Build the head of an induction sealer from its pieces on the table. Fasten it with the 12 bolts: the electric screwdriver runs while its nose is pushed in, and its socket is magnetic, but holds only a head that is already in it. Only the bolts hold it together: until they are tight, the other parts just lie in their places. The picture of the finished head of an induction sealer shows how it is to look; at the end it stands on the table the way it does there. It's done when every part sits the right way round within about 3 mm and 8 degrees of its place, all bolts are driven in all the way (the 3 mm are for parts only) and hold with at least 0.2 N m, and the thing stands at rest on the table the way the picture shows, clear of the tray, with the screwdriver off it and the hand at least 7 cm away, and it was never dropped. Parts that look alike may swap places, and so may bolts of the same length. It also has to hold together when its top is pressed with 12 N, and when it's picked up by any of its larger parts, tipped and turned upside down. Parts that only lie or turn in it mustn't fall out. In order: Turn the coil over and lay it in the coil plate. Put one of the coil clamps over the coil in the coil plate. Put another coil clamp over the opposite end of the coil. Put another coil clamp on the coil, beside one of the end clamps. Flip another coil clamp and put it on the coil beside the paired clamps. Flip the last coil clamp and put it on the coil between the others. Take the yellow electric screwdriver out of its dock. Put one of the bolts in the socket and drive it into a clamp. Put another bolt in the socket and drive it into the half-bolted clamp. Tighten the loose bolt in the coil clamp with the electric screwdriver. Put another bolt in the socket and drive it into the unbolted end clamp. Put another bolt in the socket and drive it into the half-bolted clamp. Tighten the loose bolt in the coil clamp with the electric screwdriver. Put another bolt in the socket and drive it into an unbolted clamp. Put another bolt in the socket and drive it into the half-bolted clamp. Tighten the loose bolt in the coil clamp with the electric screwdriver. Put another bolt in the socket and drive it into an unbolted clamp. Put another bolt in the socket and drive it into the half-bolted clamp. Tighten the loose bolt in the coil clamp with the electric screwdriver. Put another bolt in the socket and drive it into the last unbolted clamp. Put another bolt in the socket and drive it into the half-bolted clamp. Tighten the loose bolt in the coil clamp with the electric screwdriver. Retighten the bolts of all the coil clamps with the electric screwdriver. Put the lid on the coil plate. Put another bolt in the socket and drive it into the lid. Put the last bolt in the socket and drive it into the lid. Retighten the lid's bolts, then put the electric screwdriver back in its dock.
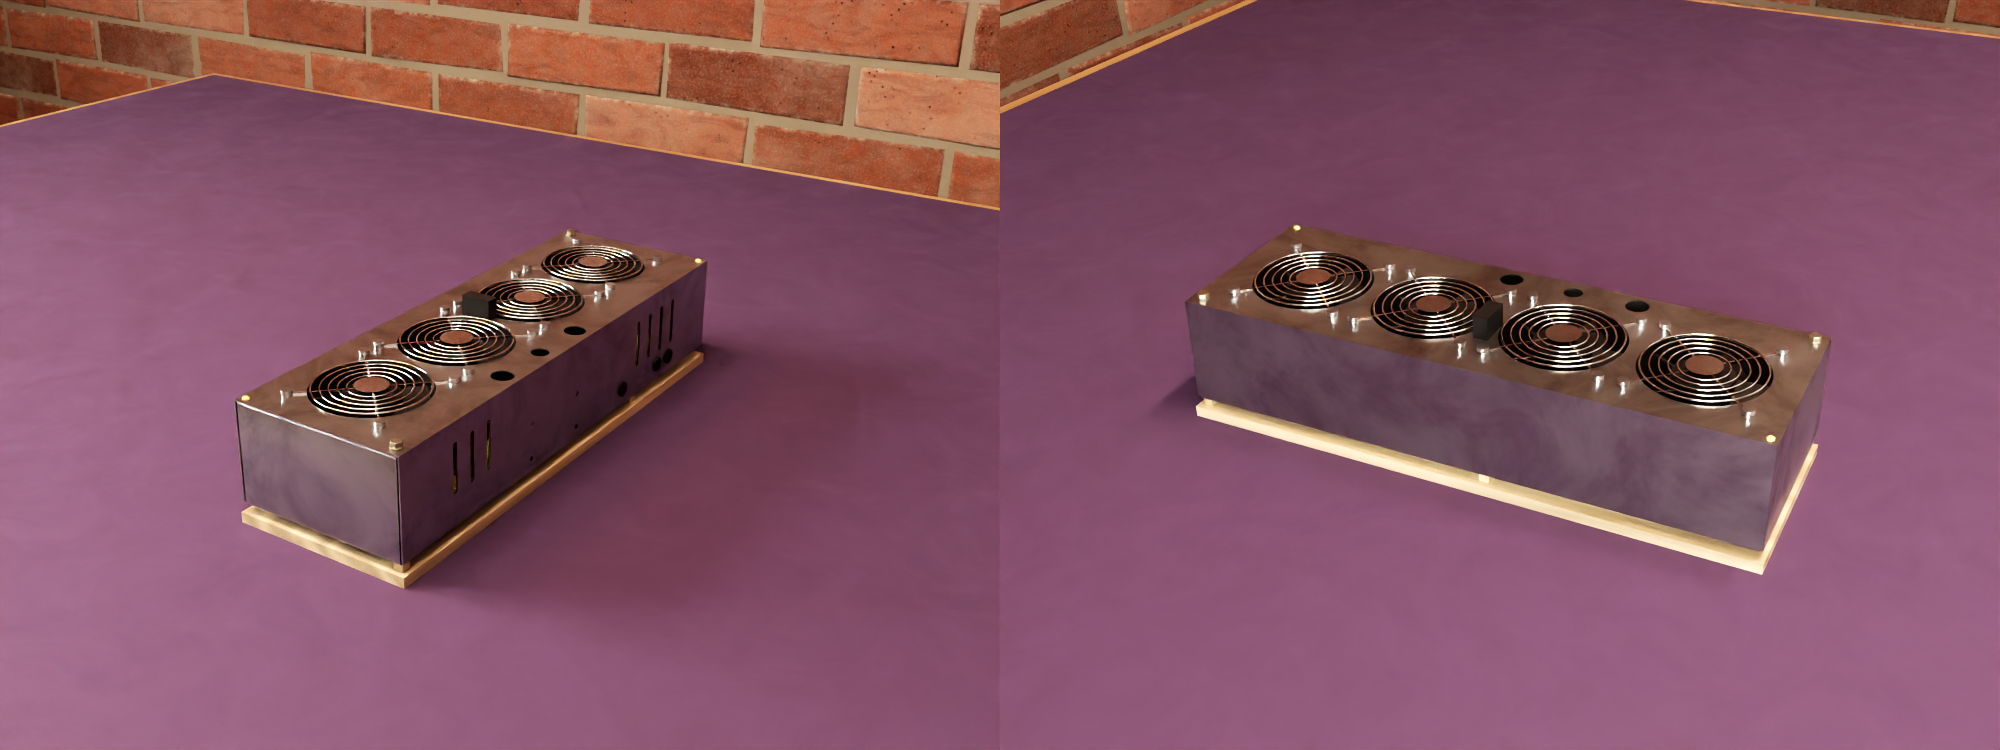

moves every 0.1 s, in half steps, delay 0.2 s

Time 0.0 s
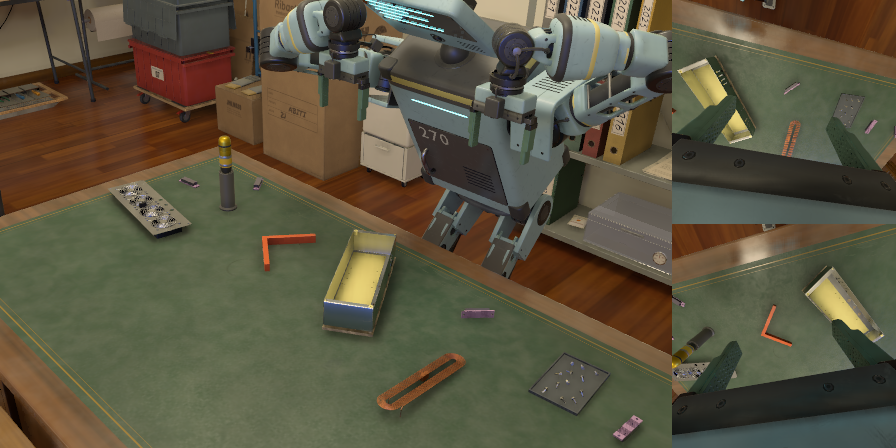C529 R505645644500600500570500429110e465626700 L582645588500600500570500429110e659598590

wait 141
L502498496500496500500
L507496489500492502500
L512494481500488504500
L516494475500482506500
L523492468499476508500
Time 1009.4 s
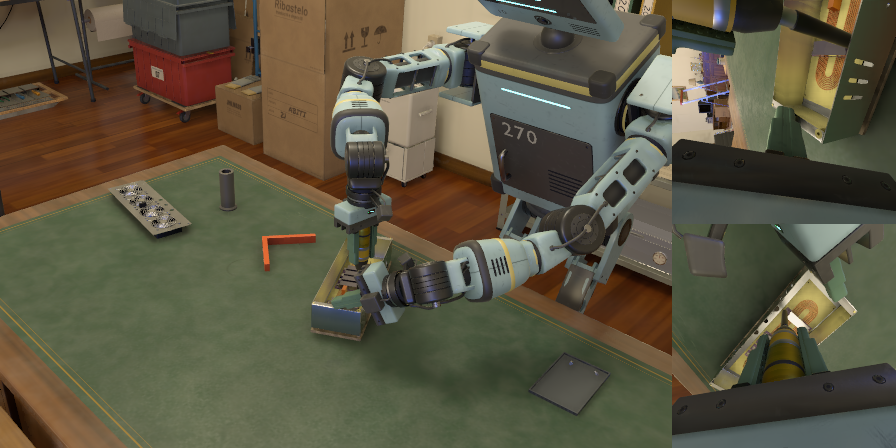C529 R515696569501600498422500437032e515629645 L501712551421549536544587479000e616673560

R494504502
R494504498
R496504496
R498504494
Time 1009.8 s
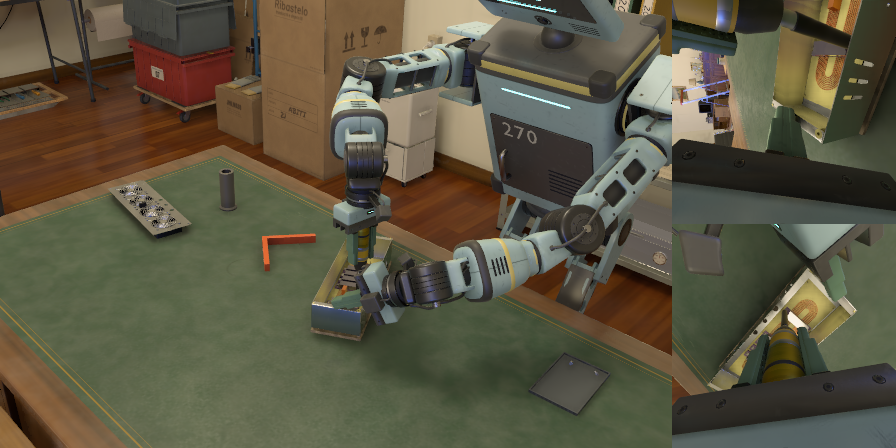C529 R515696569502600498422500437032e515629646 L501712551420548536544587479000e616673560

R498508498
R498514502
R500514502
R500514500
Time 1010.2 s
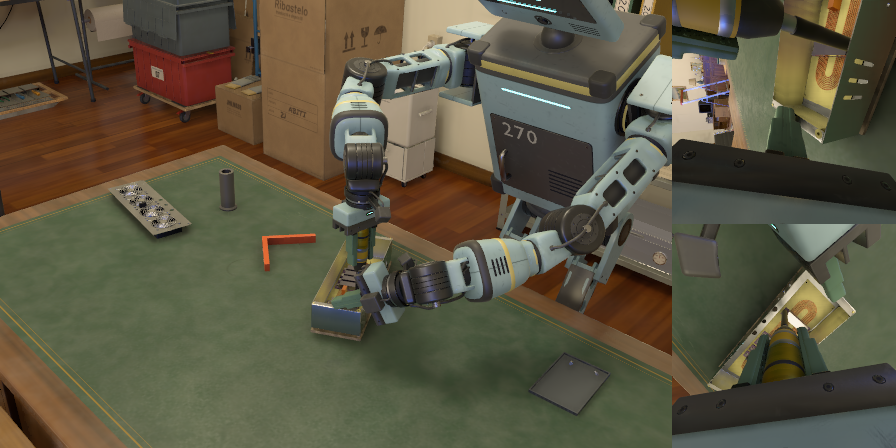C529 R514697568501600498422500437032e515630646 L501712551420549536544587479000e616673560

hold
hold
hold
R498510500
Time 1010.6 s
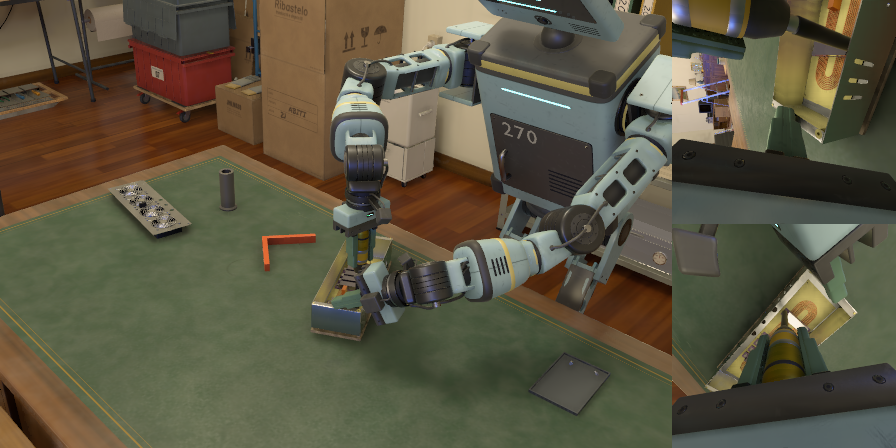C529 R514698568501600498423499436032e515630645 L501712551420548536544587479000e616673560

hold
R498508500
R500502500
R500498500
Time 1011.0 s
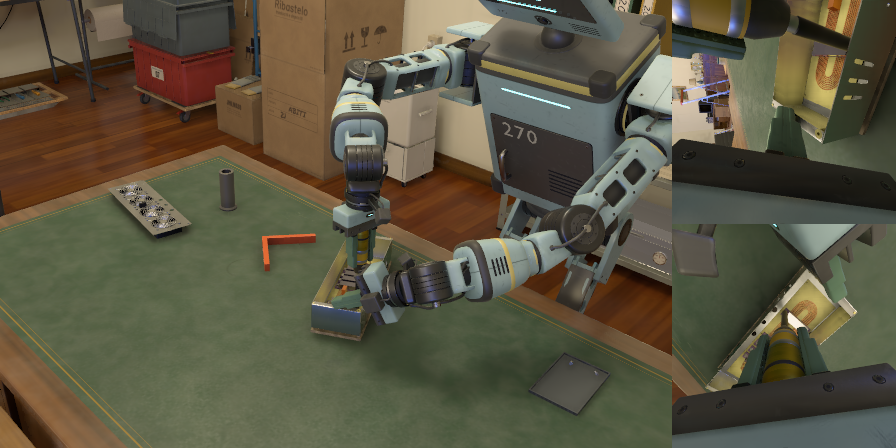C529 R514698568501600498422499437032e515630645 L501712551420548536543587479000e616673560

R500500500
hold
R500508500
R498514500
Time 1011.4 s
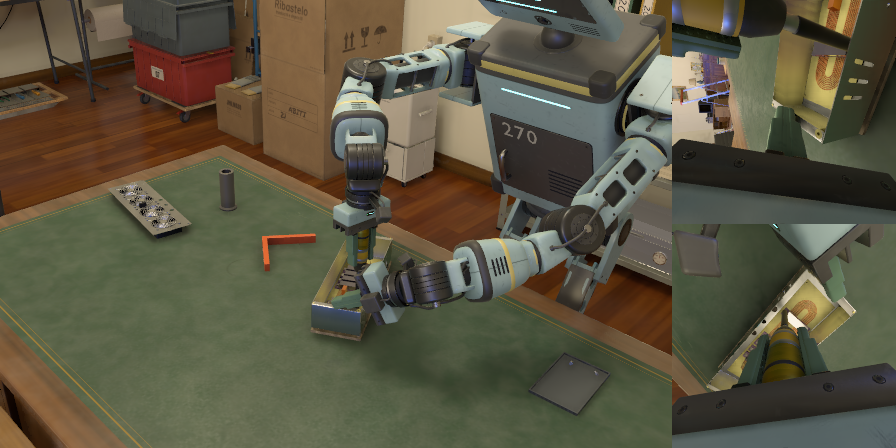C529 R515697569501600497423499437032e515629646 L501712551420549536544587479000e616673560

R498514500
hold
hold
hold
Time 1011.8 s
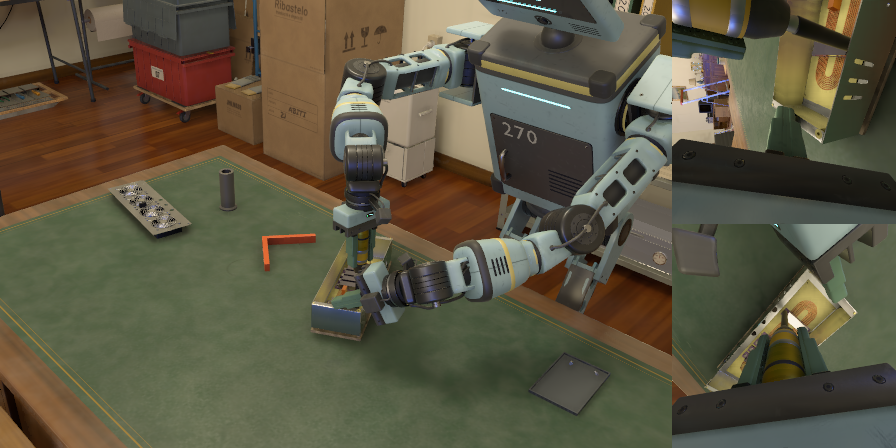C529 R514698569501600497423499436032e515630646 L501712551420549536544587479000e616673560

R498502500
R498496500
hold
hold
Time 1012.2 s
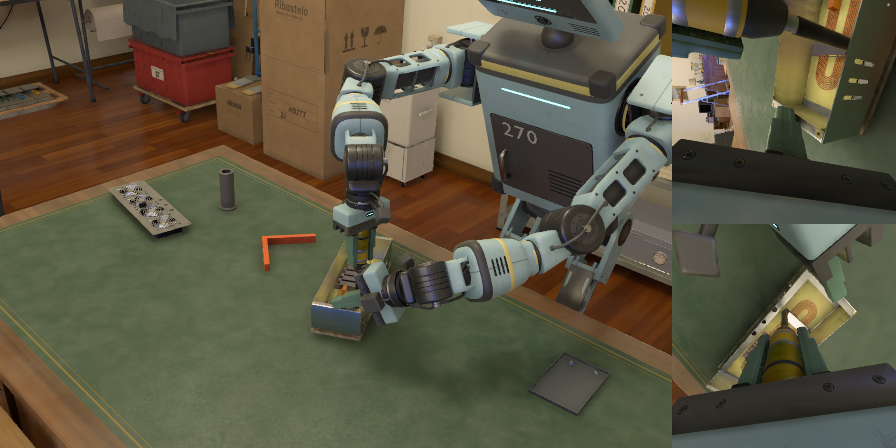C529 R514697568501600498423499437032e515630646 L501712551420548536544587479000e616673560

hold
hold
hold
hold
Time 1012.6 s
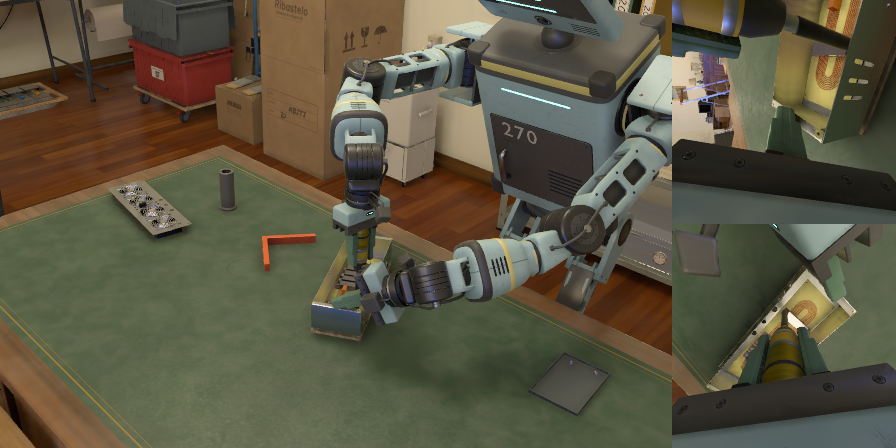C529 R514697569501600497422499437032e515630646 L501712551421549536544587479000e616673560

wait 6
R500500500502496500500
R500498500502492500500
hold
R498494500
R498490500
R498486500
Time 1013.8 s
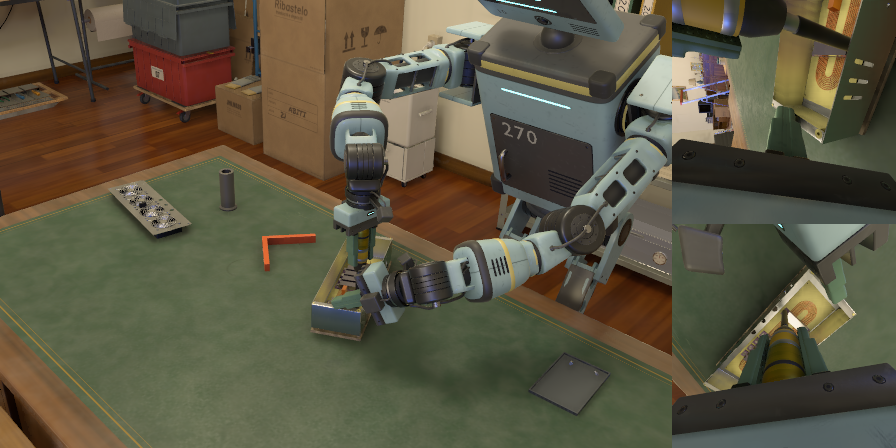C529 R515697569501600498425499434032e515630646 L501712551421549537544587479000e616673560

hold
hold
hold
hold
